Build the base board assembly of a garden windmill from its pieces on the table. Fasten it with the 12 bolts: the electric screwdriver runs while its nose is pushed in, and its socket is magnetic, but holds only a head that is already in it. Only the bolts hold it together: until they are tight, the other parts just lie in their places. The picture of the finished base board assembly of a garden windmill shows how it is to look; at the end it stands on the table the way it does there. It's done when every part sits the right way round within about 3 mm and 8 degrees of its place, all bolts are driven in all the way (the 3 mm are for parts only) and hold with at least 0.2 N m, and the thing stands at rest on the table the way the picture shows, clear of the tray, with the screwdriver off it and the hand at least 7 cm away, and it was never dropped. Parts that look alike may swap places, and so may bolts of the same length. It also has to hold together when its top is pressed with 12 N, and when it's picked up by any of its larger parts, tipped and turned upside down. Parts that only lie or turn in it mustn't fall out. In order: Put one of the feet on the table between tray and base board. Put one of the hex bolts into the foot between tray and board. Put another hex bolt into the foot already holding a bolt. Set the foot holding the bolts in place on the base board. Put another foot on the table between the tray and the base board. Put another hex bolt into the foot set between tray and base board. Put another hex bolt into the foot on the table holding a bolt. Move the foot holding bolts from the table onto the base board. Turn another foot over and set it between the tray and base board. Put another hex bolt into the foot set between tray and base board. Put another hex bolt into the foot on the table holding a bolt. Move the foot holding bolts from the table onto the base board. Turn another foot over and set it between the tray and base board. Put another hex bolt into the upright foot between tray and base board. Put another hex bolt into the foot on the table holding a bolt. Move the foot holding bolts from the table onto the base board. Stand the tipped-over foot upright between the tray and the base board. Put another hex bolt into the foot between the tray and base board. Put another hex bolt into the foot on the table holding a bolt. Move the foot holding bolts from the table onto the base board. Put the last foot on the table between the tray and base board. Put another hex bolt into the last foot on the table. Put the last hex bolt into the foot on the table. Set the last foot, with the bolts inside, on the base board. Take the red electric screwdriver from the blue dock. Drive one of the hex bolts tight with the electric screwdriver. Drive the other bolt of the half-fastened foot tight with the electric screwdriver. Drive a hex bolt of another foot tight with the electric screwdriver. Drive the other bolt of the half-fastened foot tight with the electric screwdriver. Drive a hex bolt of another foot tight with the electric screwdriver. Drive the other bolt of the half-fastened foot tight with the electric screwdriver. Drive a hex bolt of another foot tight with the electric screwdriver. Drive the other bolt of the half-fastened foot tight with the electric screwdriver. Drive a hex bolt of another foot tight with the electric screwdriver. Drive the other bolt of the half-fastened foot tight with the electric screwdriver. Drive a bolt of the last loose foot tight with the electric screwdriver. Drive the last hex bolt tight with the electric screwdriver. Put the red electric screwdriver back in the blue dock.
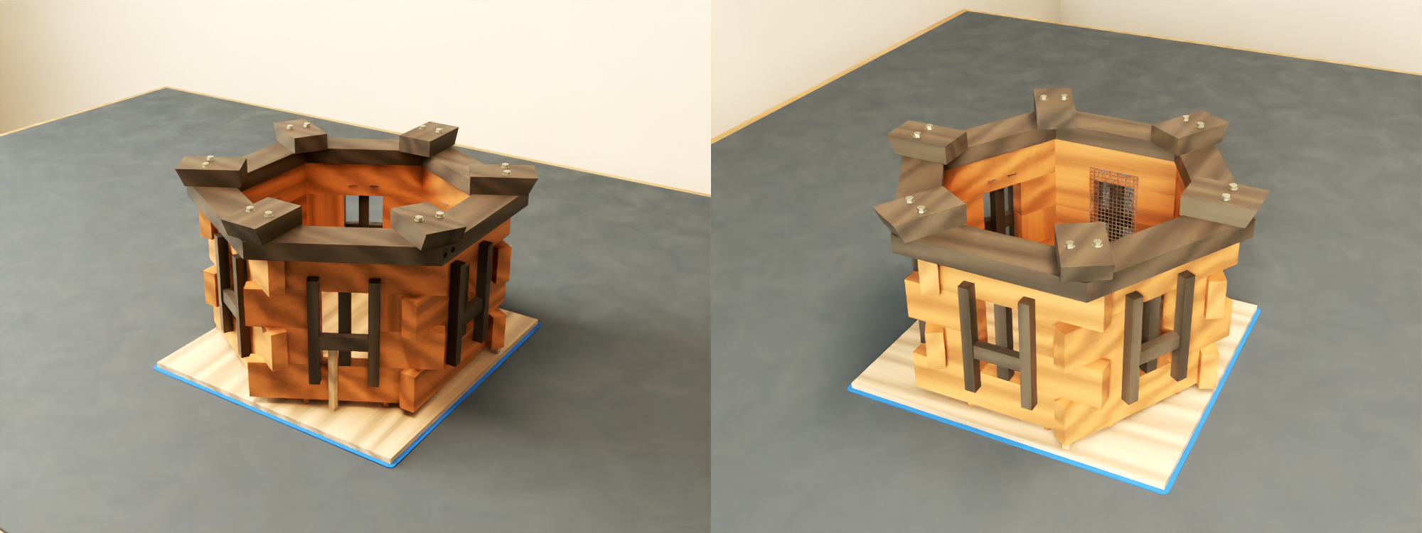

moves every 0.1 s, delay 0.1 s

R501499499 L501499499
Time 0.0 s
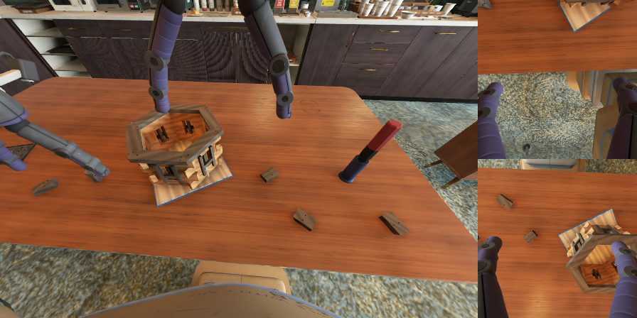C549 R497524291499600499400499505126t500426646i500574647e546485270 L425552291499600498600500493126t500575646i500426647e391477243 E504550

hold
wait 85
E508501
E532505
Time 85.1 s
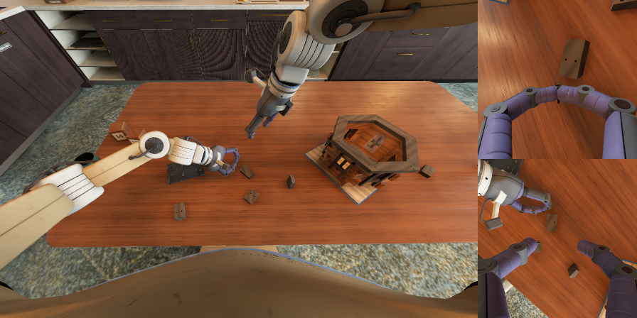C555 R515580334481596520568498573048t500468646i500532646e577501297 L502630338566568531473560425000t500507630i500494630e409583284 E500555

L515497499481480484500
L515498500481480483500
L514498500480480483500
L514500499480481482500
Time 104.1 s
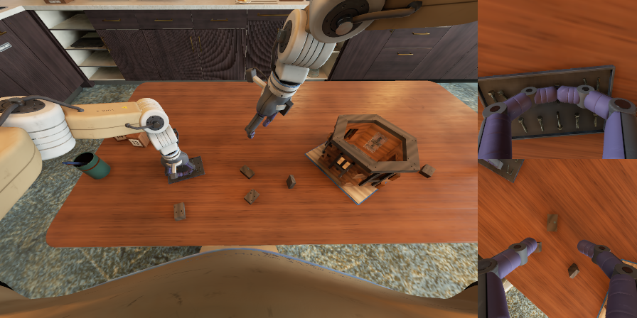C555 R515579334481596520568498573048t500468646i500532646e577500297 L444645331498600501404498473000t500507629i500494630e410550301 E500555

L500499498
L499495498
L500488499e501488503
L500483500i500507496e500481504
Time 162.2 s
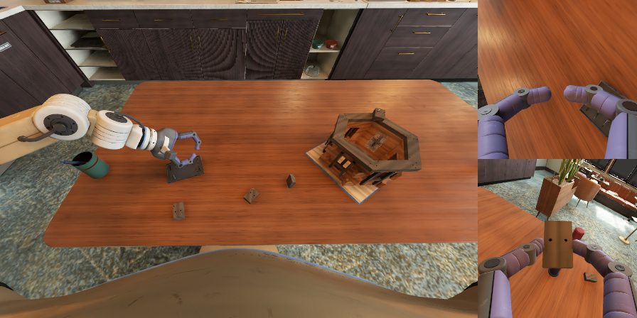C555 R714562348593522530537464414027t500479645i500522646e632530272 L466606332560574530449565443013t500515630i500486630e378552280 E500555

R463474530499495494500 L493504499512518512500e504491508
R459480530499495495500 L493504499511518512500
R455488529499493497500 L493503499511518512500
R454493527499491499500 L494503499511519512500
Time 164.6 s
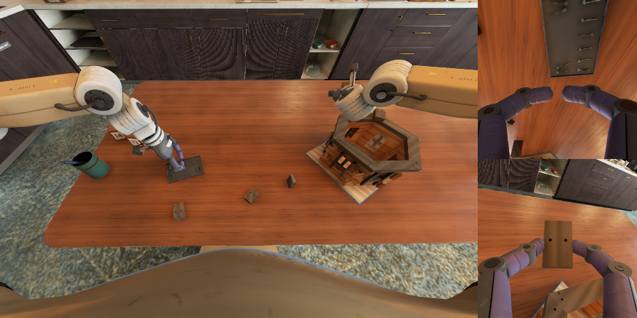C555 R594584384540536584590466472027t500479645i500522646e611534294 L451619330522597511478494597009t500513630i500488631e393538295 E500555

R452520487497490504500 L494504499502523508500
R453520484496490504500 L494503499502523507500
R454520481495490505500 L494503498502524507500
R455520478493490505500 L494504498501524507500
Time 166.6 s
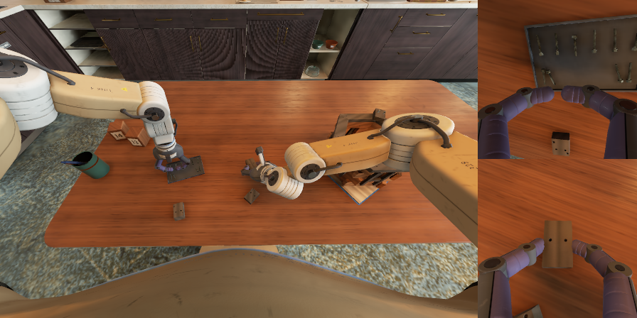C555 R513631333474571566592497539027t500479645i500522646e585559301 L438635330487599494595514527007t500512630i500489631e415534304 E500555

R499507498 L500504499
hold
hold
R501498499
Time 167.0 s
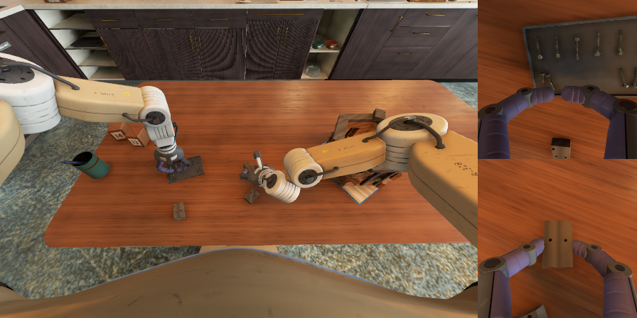C555 R513633332473571566592497540027t500479645i500522646e585559301 L438636330487599494595514527007t500512630i500489631e415535304 E500555

hold
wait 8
R500500499
R500504498501500500500
R501508498
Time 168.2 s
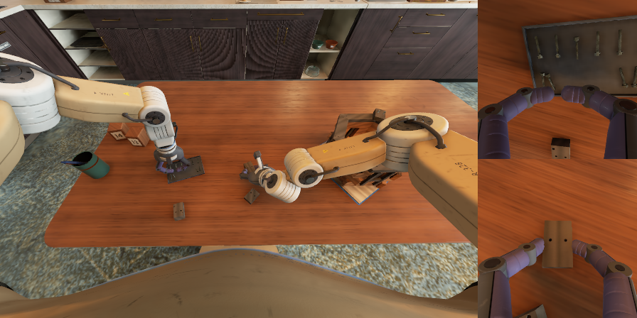C555 R513634332474571566592497540027t500479645i500522646e584559301 L438636330487599494595514527007t500512630i500489631e415535304 E500555

R501510499
R500509499
R500507498
R500504499
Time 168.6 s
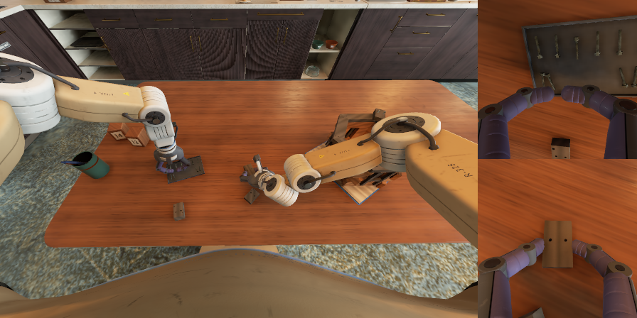C555 R513638332474570566592497540027t500479645i500522646e583559301 L438636330487599494595514527007t500512630i500489631e415535304 E500555

hold
R500499499
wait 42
Rt500514495i500477491 L501498500
Rt500501500i500498500 L501498503500499499500
R500497499t500498500i500502500 L501498507501498498500
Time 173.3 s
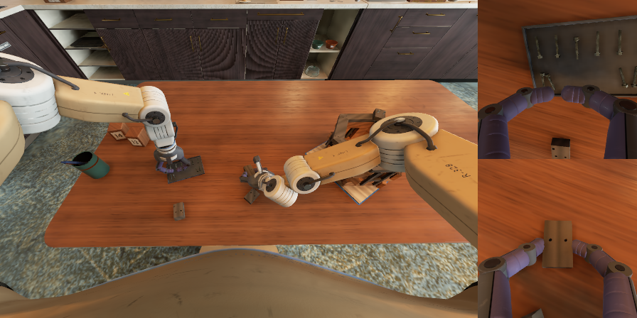C555 R513639332473570566592497540027t500478646i500522646e583559301 L438636330487599494595514527007t500512630i500489631e415535304 E500555

R500492499t500496500i500503500 L502499513502496497500
R500483499t500491500i500508500 L503498517502495496500
R501471499t500491500i500509500 L504498519502495495500
R501461499t500494500i500506500 L503498517502495495500
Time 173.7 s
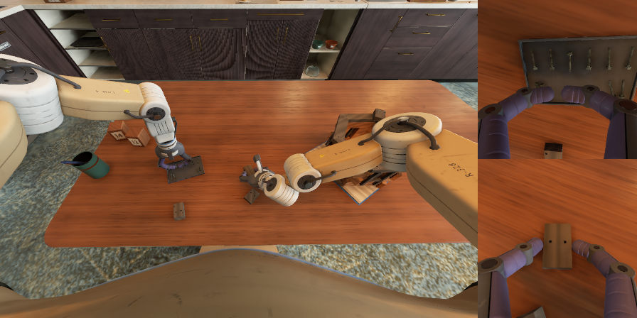C555 R513634332473570566592497540041t500471646i500528646e585558301 L439636336492600495594509533007t500512630i500489631e416536304 E500555

R502455500t500498500 L502499511
R503451501 L502499506501498498500
R505451502e487472510
R504452502e483451514 L500498500
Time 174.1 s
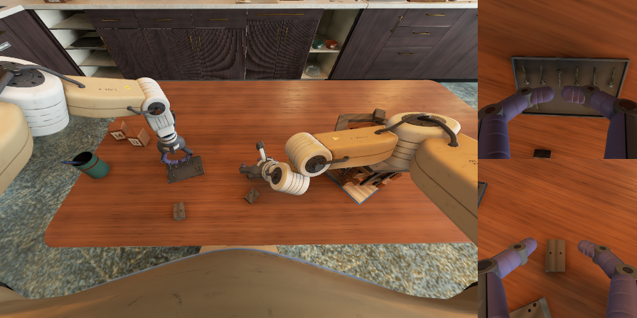C555 R514614332472570566591498541048t500467646i500532646e585554302 L440636341497600496593504537007t500512630i500489631e417537304 E500555

R503454500e483441512
R503463499e487448506
R502474498 Le503500501
R501485498e496478500
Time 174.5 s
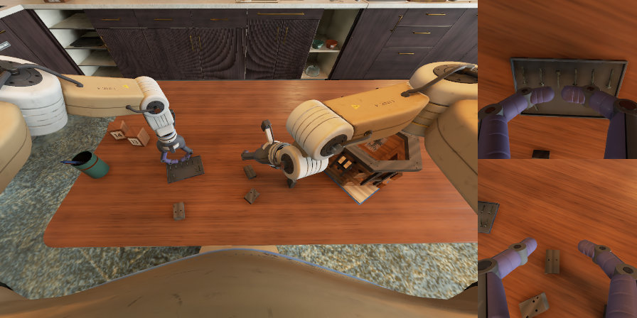C555 R515598332473570566592497540048t500467646i500532646e580531305 L440634341497600497593504537007t500512630i500489631e416535304 E500555

R500491498
hold
hold
hold
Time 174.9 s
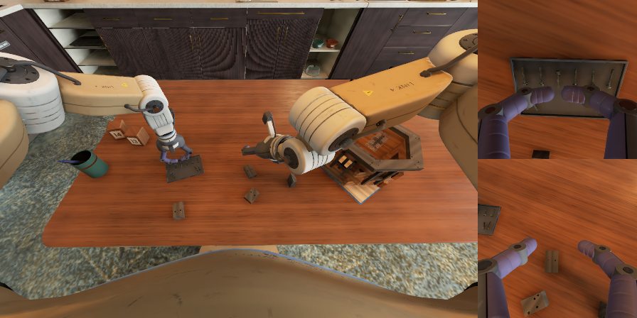C555 R515596332473570566592497540048t500467646i500532646e579529305 L440635341497600497593504537007t500512630i500489631e416535304 E500555

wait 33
L500500499
L500505500
L500510500500501500500
L500513500
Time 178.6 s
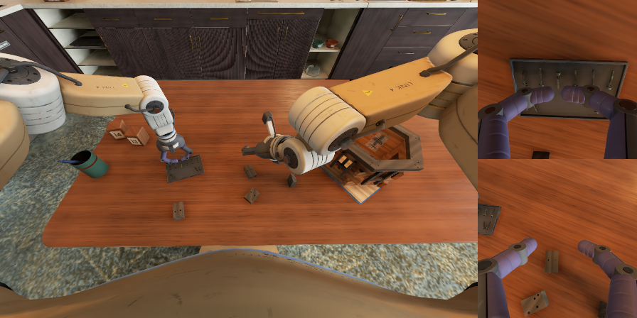C555 R515596332473570566592497540048t500467646i500532646e579529305 L440636341497600497593504537007t500512630i500489631e417537304 E500555

L500513501
L500510500
L500507499
L500503499
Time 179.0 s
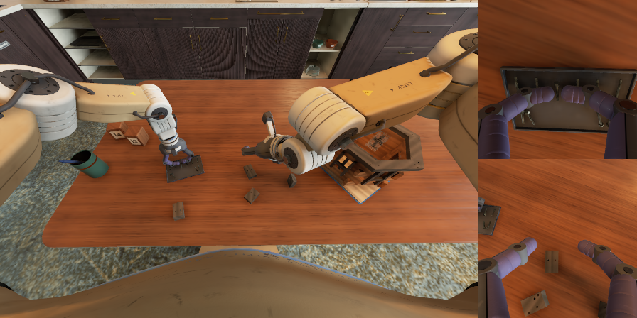C555 R515596332473570566592497540048t500467646i500532646e579529305 L440642342497600496593504536007t500512630i500489631e419541305 E500555

hold
Lt500500501
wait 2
Lt500501502
hold
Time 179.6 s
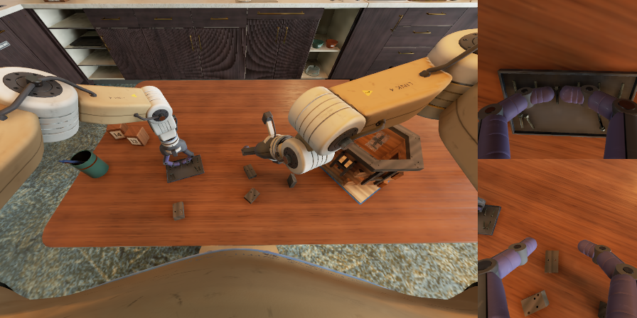C555 R515596332473570566592497540048t500467646i500532646e579529305 L440642342497600497593504536006t500511630i500489631e419541305 E500555

Lt500499502i500502500
Lt500496501i500505500
L501499498t500496500i500505500
Lt500496500i500505500
Lt500499499i500502498
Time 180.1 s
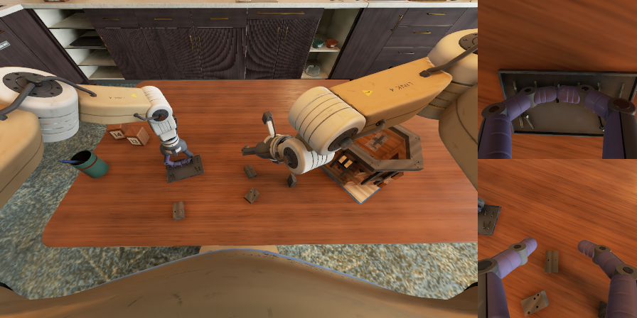C555 R515596332473570566592497540048t500467646i500532646e579529305 L440642342497600497593504536000t500507630i500493631e419541305 E500555

L500498498t500498498i500505497
hold
L500499498t500497498i500506497
Lt500496498
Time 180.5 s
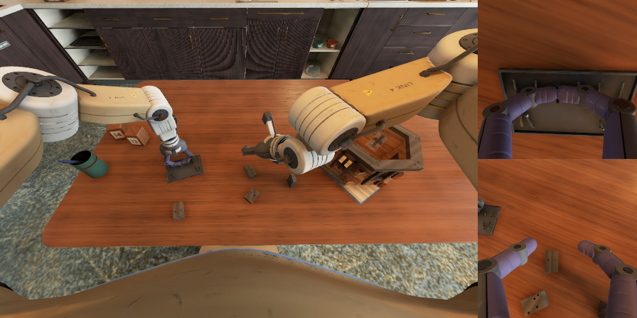C555 R515596332473570566592497540048t500467646i500532646e579529305 L440642342497600497593504536000t500507630i500493630e419541305 E500555

Li500507496
Lt500495497
L500498499
L500499499
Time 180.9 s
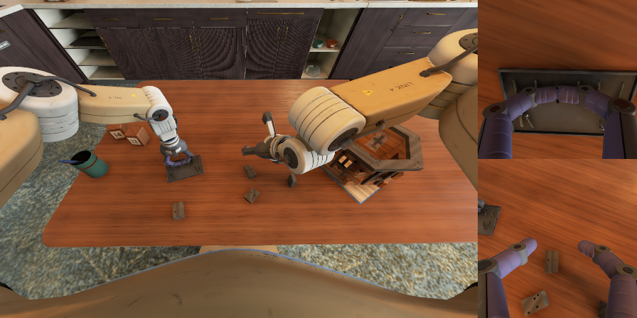C555 R515596332473570566592497540048t500467646i500532646e579529305 L440642342497600497593504536000t500507630i500493630e419541305 E500555

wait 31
Lt500497498i500506497
Lt500499499i500502499
Lt500501500i500499500
Lt500503500i500497500
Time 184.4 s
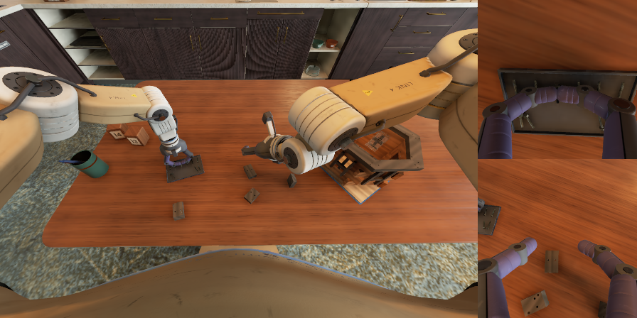C555 R515596332473570566592497540048t500467646i500532646e579529305 L440642342497600497593504536000t500507630i500493630e419541305 E500555

Lt500506500i500494500
Lt500506500i500494500
Lt500505500
hold
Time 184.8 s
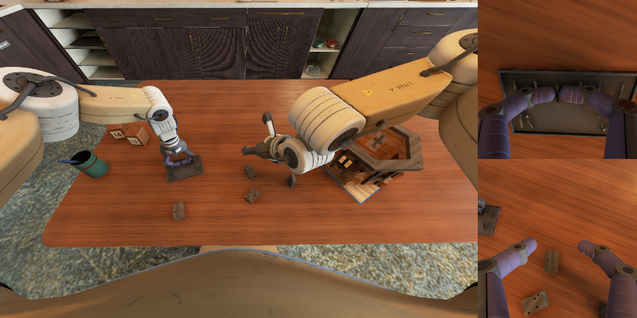C555 R515596332473570566592497540048t500467646i500532646e579529305 L440642342497600497593504536009t500513630i500488630e419541305 E500555

hold
L500496499
L499494500
L499493501
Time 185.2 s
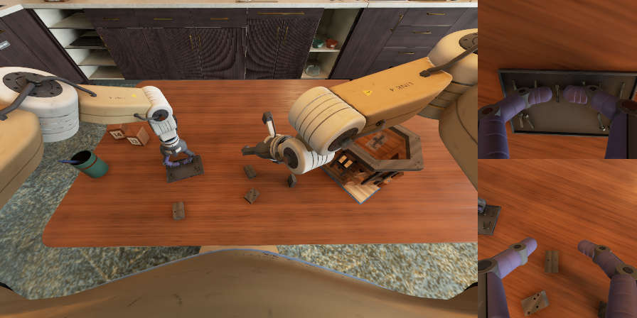C555 R515596332473570566592497540048t500467646i500532646e579529305 L440642342497600497593504536011t500514629i500487630e419540305 E500555

L499496501
L500500501
L500503501
L500504500
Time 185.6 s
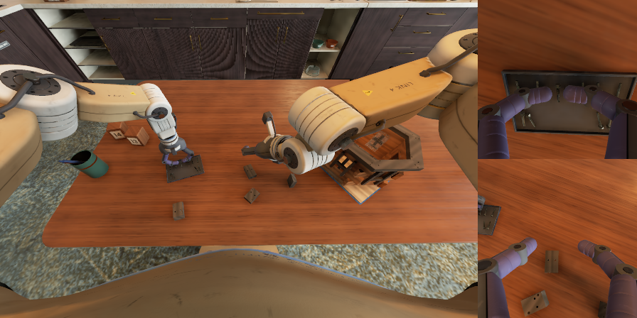C555 R515596332473570566592497540048t500467646i500532646e579529305 L439641343497600497593504536012t500514629i500486630e420541305 E500555

L500504498
L500503498
L500498498t500500501
Lt500500502
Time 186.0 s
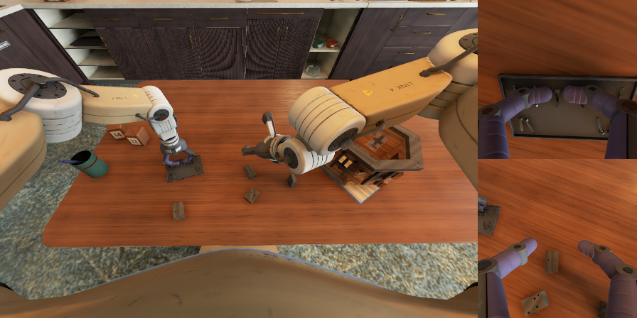C555 R515596332473570566592497540048t500467646i500532646e579529305 L439643343497600497593504536010t500514628i500487630e420541305 E500555

hold
Lt500500501
hold
hold
hold
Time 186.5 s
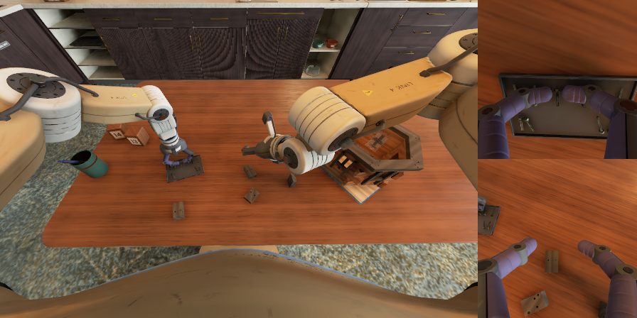C555 R515596332473570566592497540048t500467646i500532646e579529305 L439642343497600497593504536010t500513630i500487630e420541305 E500555

Lt500496500i500504500
Lt500495500
Li500505500
Lt500496500i500505500
Lt500501500i500501500
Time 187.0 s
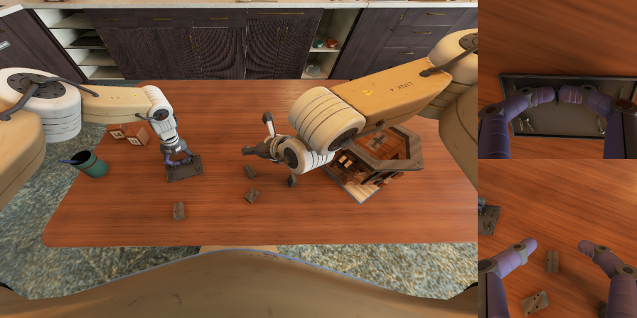C555 R515596332473570566592497540048t500467646i500532646e579529305 L439642343497600497593504536002t500509630i500490630e420541305 E500555

Lt500499499i500504498
Lt500497498i500506497
L500499499
Li500504498
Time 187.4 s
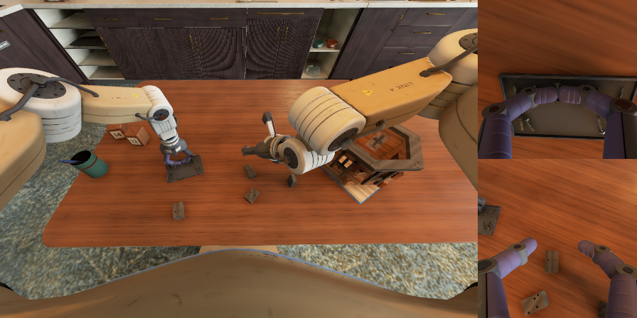C555 R515596332473570566592497540048t500467646i500532646e579529305 L439642343497600497593504536000t500508629i500494630e420541305 E500555

hold
hold
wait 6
L500499499
L499498500
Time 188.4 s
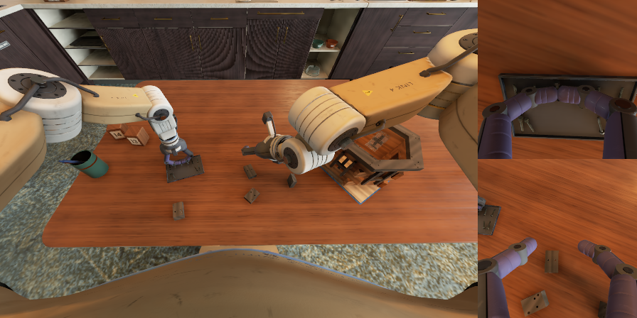C555 R515596332473570566592497540048t500467646i500532646e579529305 L439642343497600497593504536000t500508629i500494630e420541305 E500555

L499498501
L499497502
L499498502i500505497
hold
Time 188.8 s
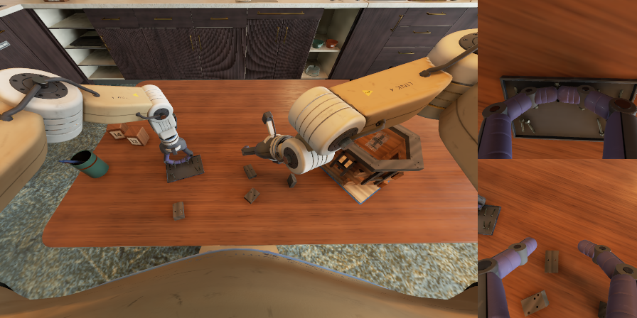C555 R515596332473570566592497540048t500467646i500532646e579529305 L439642344497600497593504536000t500507629i500493630e421541305 E500555

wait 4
Lt500498499i500503498
Lt500499500i500501500
Lt500502500i500498500
Lt500504500i500496500
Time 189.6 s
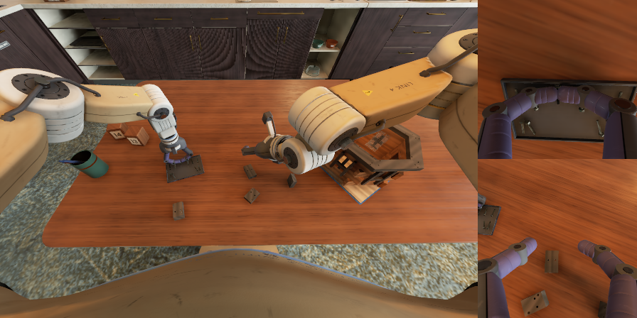C555 R515596332473570566592497540048t500467646i500532646e579529305 L439642345497600497593504536000t500507629i500493630e421542305 E500555

Lt500506500i500495500
Lt500504500i500495500
hold
hold
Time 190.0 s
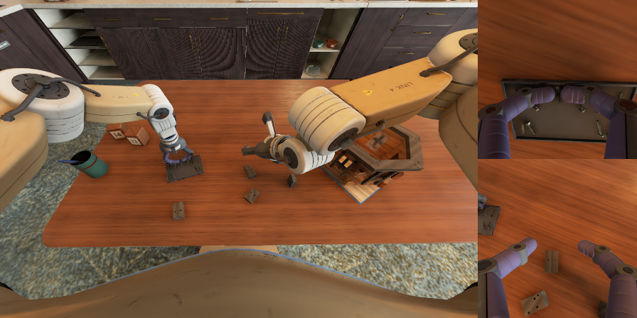C555 R515596332473570566592497540048t500467646i500532646e579529305 L439642345497600497593504536008t500513629i500488630e421542305 E500555

L501497498t500501501i500499501
L500495498
L500491497t500500501i500501501
L502487495t500499500i500501500
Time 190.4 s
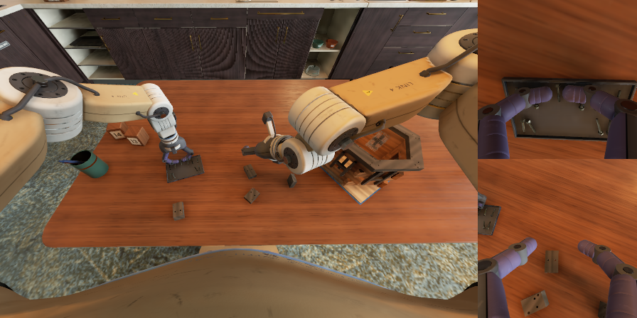C555 R515596332473570566592497540048t500467646i500532646e579529305 L439641344497600497593504536010t500514630i500487631e420540305 E500555

L503485494i500502499
L503484493t500496498i500505497
L502487494t500496498i500506497
L501491496
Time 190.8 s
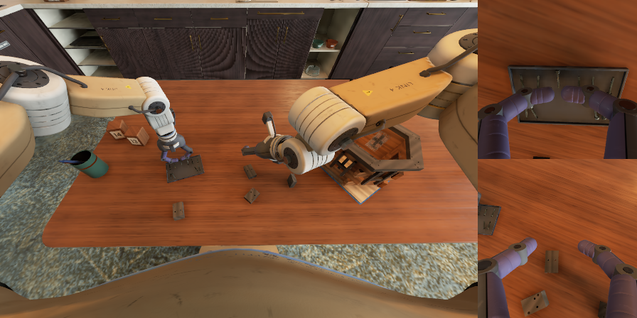C555 R515596332473570566592497540048t500467646i500532646e579529305 L440635342497600497593504536001t500510628i500492628e417536305 E500555

Lt500501501i500498502
hold
hold
hold
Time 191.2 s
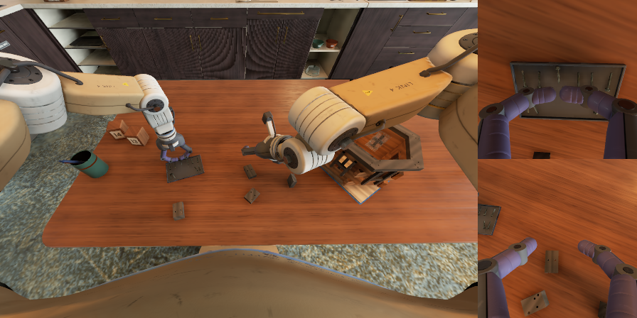C555 R515596332473570566592497540048t500467646i500532646e579529305 L440635342497600497593504536005t500511630i500490630e417536304 E500555

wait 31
L500500499
L499506502500498499500
L498511504501496499500
L498513504501496499500
L499512503501497499500
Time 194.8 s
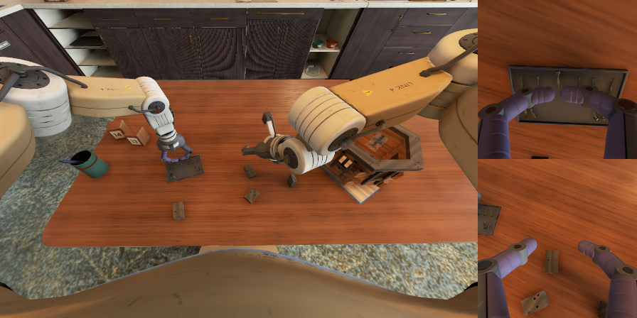C555 R515596332473570566592497540048t500467646i500532646e579529305 L439638344498600497592503540005t500511630i500490630e418539305 E500555

L499510501
L499507499
hold
hold
